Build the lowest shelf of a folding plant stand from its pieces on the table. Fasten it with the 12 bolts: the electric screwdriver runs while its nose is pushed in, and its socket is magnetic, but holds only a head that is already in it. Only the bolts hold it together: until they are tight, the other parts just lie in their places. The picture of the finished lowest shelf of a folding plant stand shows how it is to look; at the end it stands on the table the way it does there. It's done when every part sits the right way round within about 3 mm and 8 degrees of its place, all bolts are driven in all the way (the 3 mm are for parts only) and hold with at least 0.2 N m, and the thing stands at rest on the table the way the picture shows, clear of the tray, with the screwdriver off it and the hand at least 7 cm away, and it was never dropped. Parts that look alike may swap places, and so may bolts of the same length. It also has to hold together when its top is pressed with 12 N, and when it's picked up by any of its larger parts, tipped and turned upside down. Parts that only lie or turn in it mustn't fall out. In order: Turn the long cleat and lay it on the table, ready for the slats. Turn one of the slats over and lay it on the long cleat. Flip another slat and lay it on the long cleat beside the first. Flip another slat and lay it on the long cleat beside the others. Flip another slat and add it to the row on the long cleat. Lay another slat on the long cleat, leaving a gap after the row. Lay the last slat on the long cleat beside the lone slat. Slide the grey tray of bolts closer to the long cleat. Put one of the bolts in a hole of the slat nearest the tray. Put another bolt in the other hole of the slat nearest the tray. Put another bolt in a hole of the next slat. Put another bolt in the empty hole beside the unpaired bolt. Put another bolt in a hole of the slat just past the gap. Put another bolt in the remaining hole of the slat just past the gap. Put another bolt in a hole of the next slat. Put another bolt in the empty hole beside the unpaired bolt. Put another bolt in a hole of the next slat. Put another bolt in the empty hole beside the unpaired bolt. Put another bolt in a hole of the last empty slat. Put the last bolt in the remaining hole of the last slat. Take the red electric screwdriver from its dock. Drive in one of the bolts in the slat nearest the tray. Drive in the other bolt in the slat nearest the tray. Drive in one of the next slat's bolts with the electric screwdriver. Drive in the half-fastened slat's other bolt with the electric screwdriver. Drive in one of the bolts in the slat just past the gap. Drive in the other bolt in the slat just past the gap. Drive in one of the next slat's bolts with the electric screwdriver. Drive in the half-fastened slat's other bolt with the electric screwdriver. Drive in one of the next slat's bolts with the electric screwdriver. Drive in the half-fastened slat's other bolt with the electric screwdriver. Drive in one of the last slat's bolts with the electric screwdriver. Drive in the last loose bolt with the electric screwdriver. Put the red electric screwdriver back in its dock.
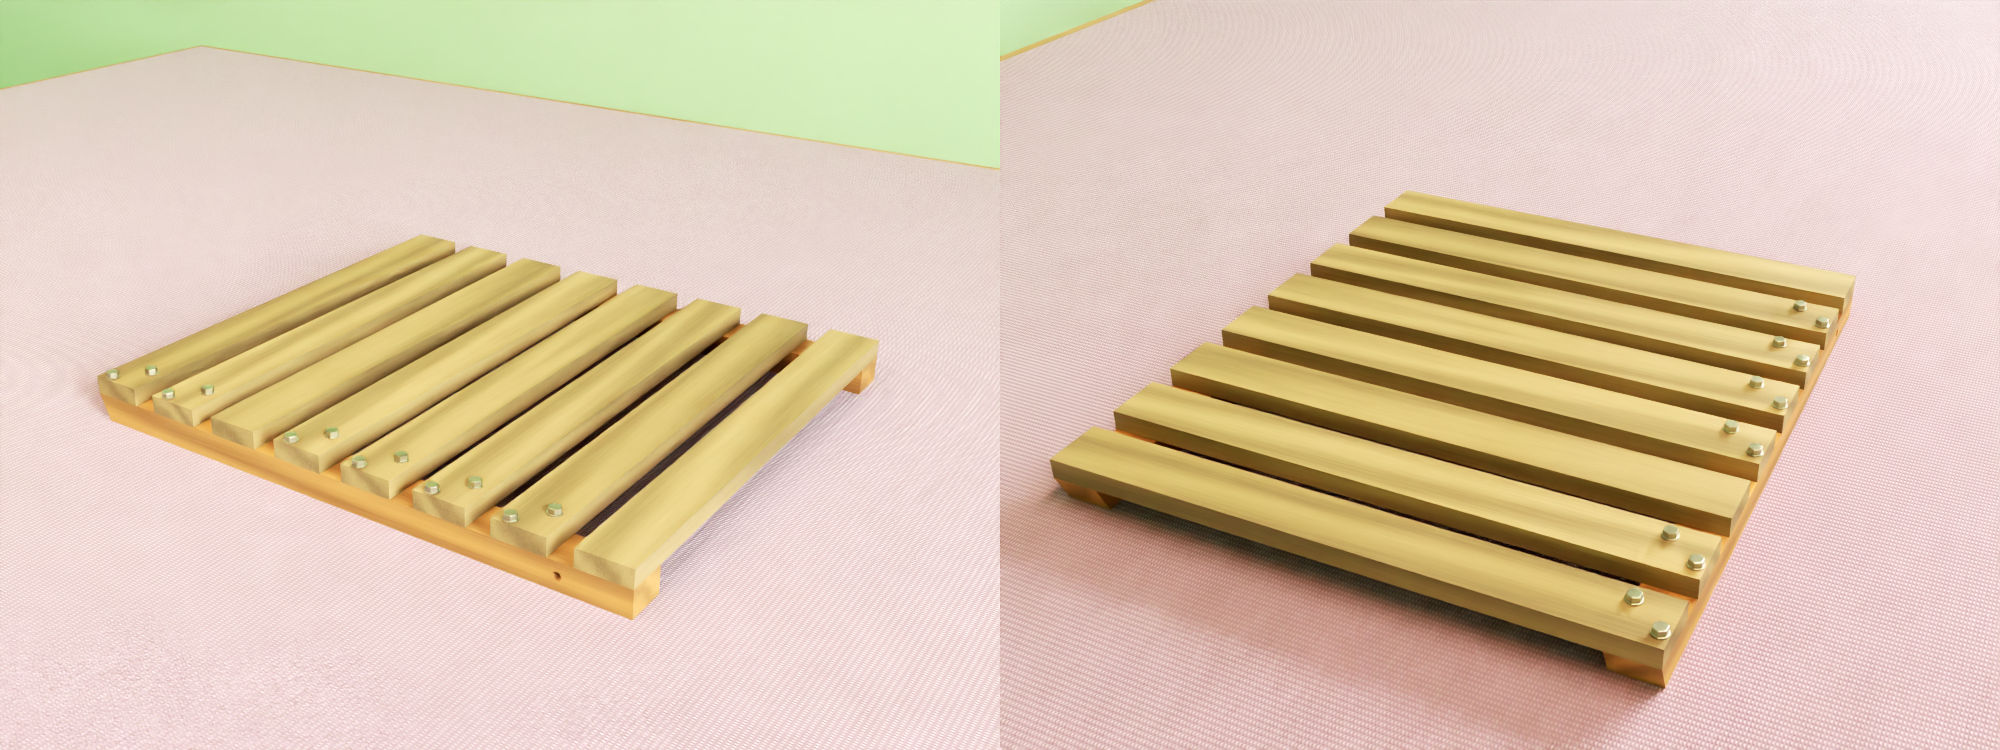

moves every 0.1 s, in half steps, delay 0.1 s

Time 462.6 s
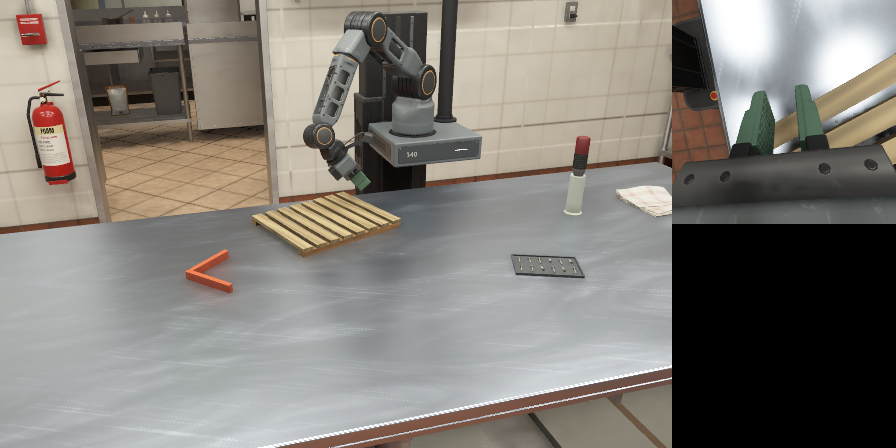C523 R520640650562576518527500404023e523536683

R523502477502446496500
R522502476502446496497
R521500474502444496500
R518500474503444498496
R517500472502444499500
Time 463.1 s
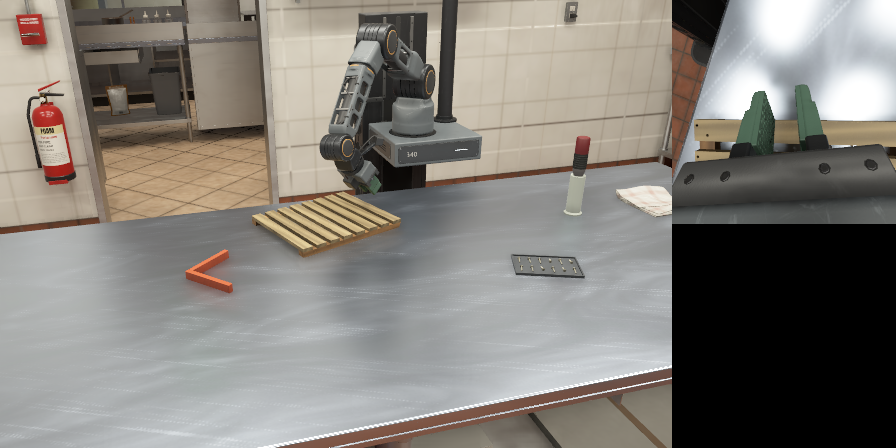C523 R526641644547573549572500430022e531544672

R517502469502444499500
R518502468504446499500
R518502468504446499500
R521502469504444499500
R523504467504444499497
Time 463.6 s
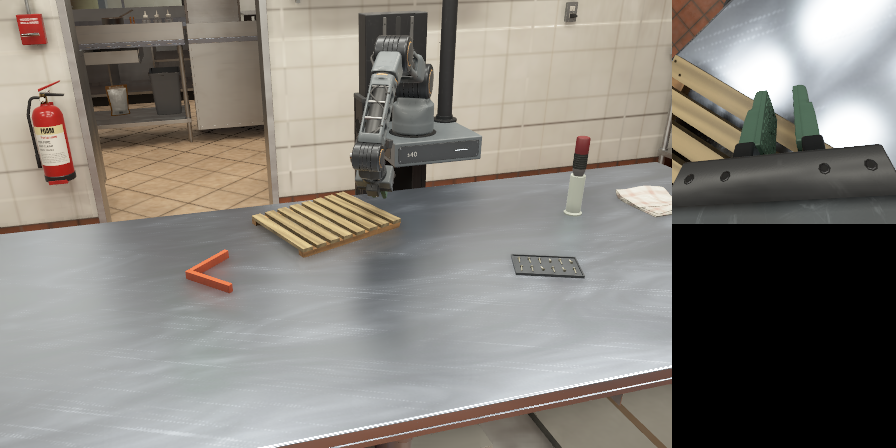C523 R530641636517571568597500476019e542551663

R523502465503444500500
R522500463503444500496
R524498462504444502500
R526500462504444502500
R526500462503444500500
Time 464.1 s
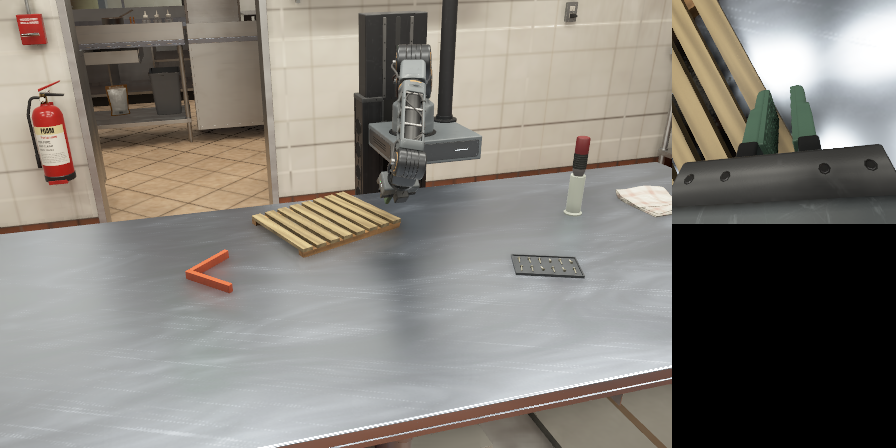C523 R536641626479569570596501528015e555557658

R525500461504444502500
R527500459502444503503
R528498458502444503497
R530498457502444503500
R530500454502444503495
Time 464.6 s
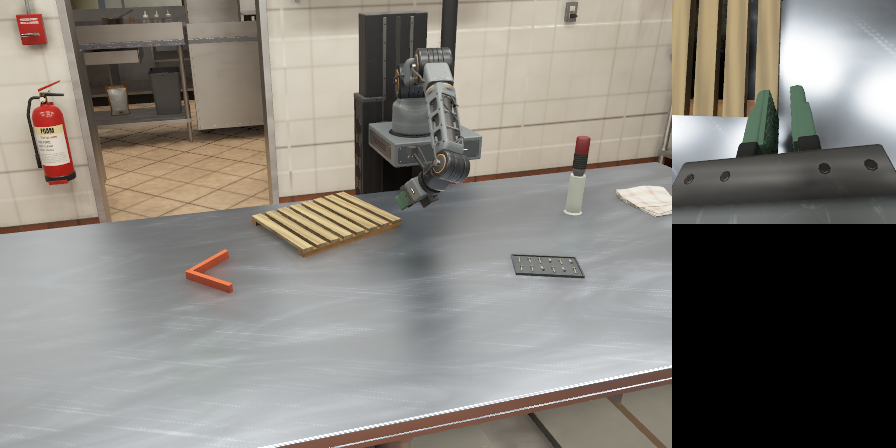C523 R543641615445566551568500573016e568558657

R533500452502444503500
R536498452501444504500
R540500454500444503500
R543500454500444503500
R545500453500444503500
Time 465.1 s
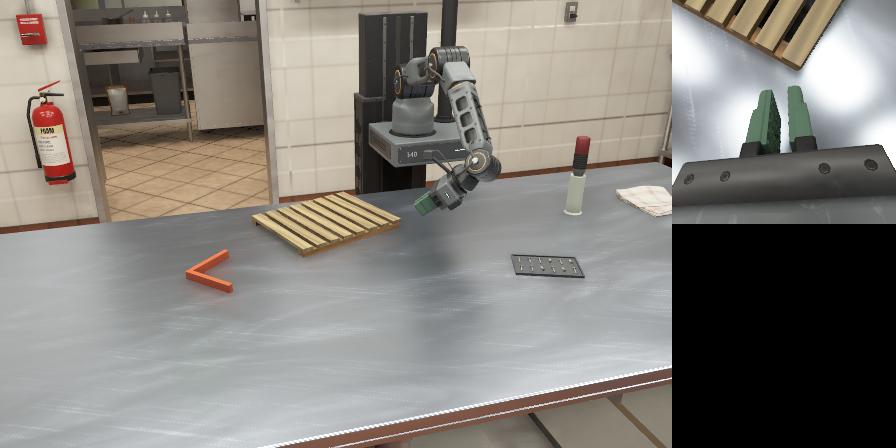C523 R553641602424563517522500597011e578558659

R546500452500444503503
R548500451498444504500
R549500449498444504500
R553502447498444504500
R554502446498444504503
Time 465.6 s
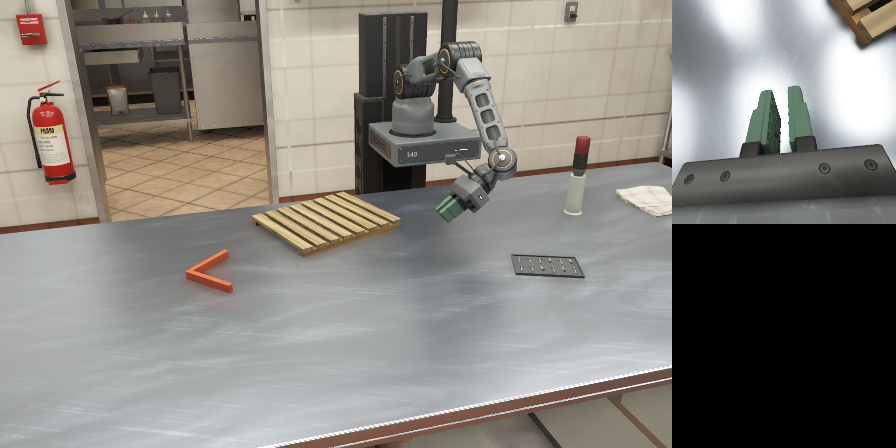C523 R566641589424560476470500595012e586555662

R559502445498444504495
R561504445497444502500
R564506449497444502500
R564504449497444502504
R565502450496444501500
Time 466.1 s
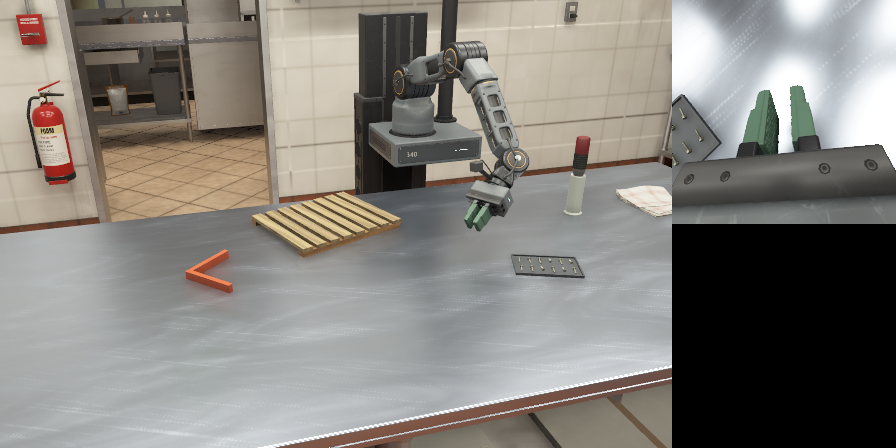C523 R583642574445557440426500568012e590556663

R565502450497444500500
R562500453497444500500
R554498459496450501500
R540500470497464500500
R525502481499478498500
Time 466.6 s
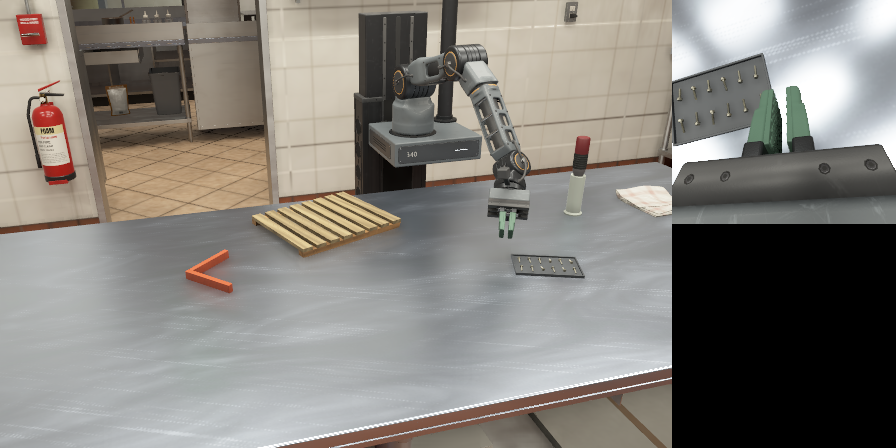C523 R600642562480555419403500524009e589558662

R510500490499490498500
R502498496
hold
hold
hold
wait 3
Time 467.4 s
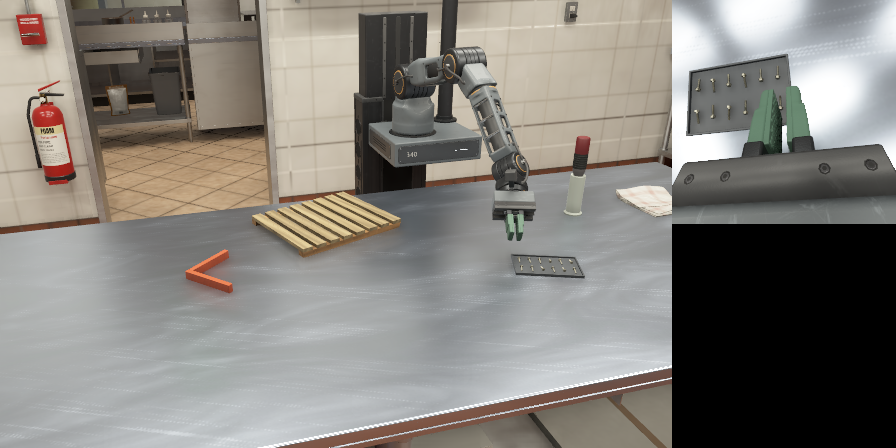C523 R604642560489554417401501514009e589559661

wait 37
R499502498
R497508487
R494516472
R490528457
R488536451
R492534460
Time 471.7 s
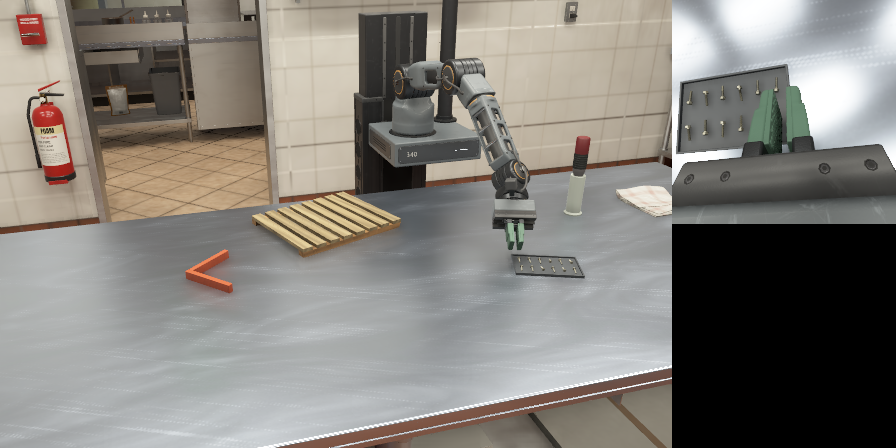C523 R602647553489554417401501514009e588566659

R497524477
R500518490
R498516497
R499510498
R500508500500502500500
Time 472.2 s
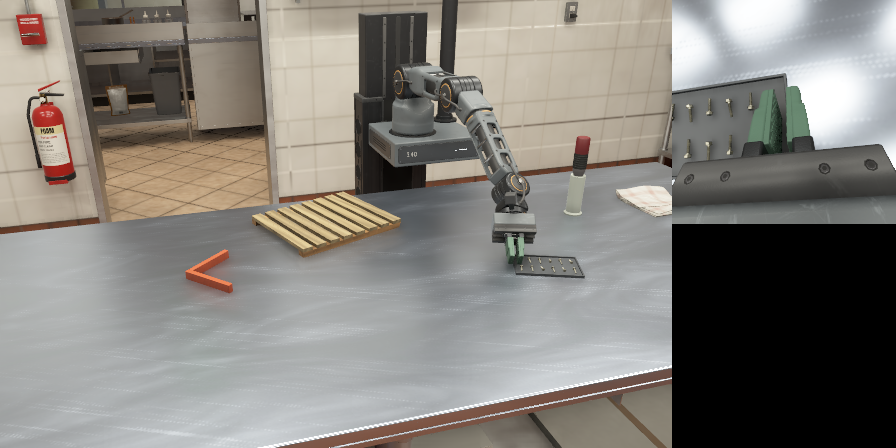C523 R601652548489554416401501514009e587578657

hold
hold
R500508503500500500491
hold
hold
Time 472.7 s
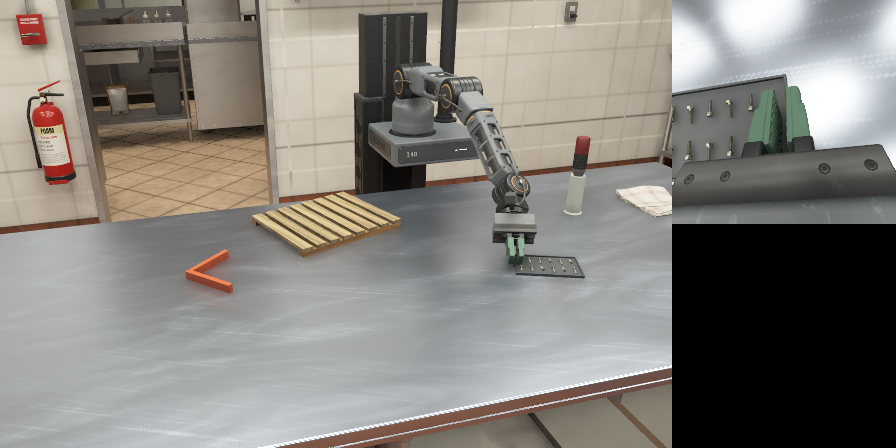C523 R601652548488553416401501514009e587579657

R498508501503500500500
hold
hold
hold
hold
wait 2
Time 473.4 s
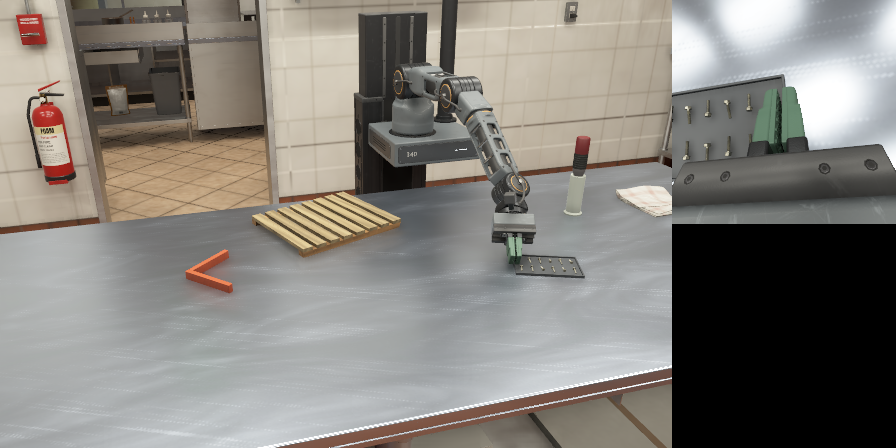C523 R601652548488553416401501515003e587578657

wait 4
R502508503
R501508504
R500508507502502499500
R499508511502504499500
R498510517503506500500
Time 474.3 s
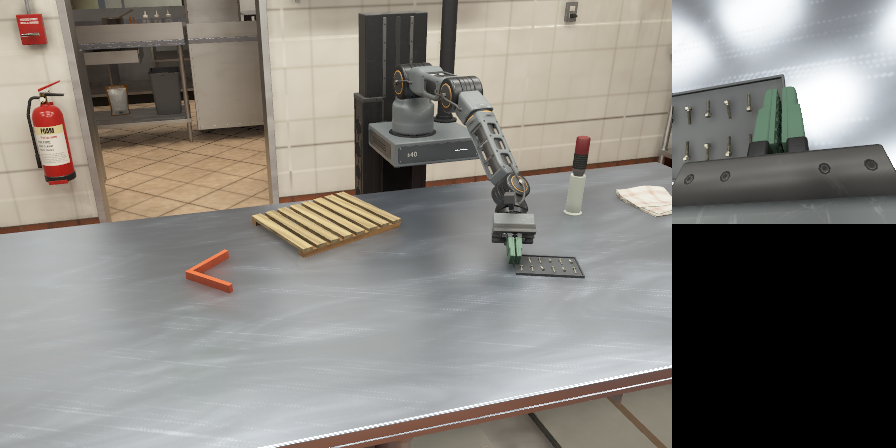C523 R601652548488553416401501515003e587578657

R496510521503506500500
R495510524503508500500
R492512529506510501500
R492512532506510501500
R490512533506512501500
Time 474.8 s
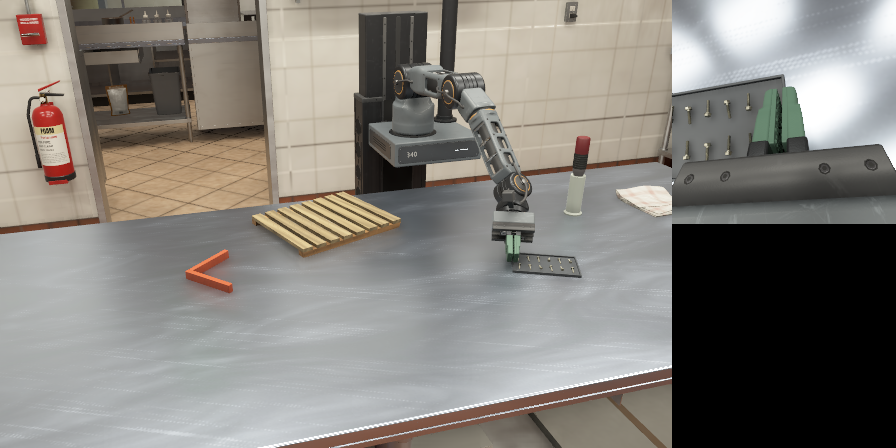C523 R600652552482553417403501522003e588576658

R490512536503512500500
R488512540506514501500
R487512543506514501500
R487512545507516500500
R485512547506518501500
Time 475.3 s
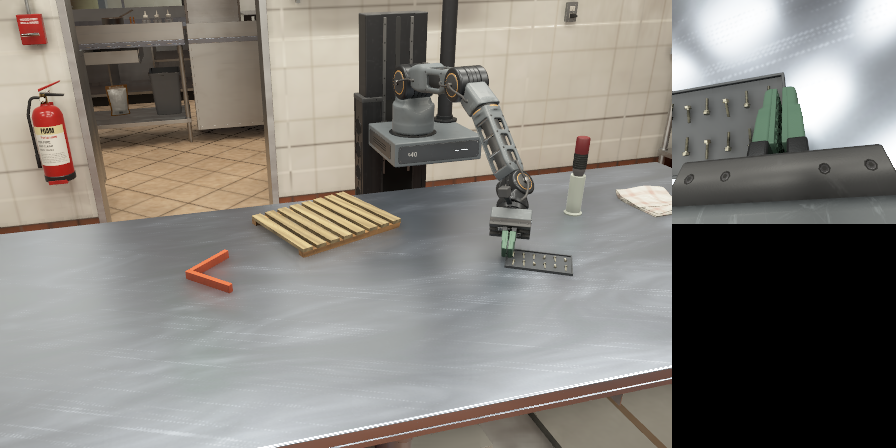C523 R598652558472552419406502533003e590571659

R485512547503518500500
R484514548503518500500
R485514549508520501500
R485514552508520501500
R486512551507520500500
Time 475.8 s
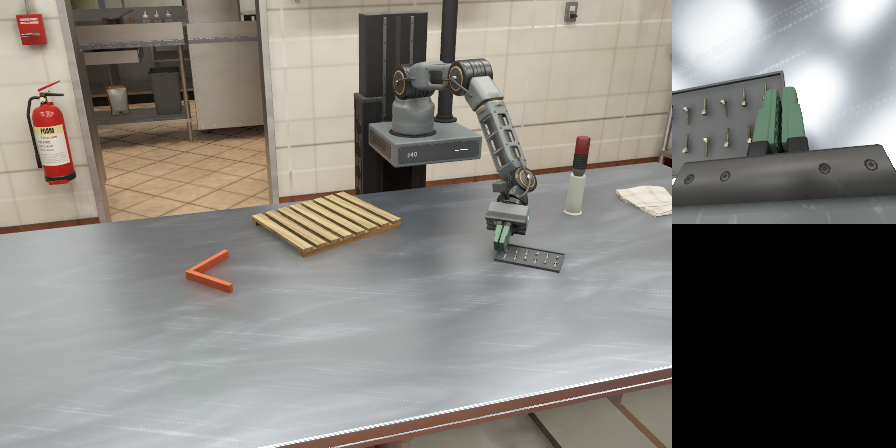C523 R596652567460552425412502548003e593567661

R486512551506520501500
R487512548504520502500
R487512545506518501500
R487510545507518500500
R489510541506516501500
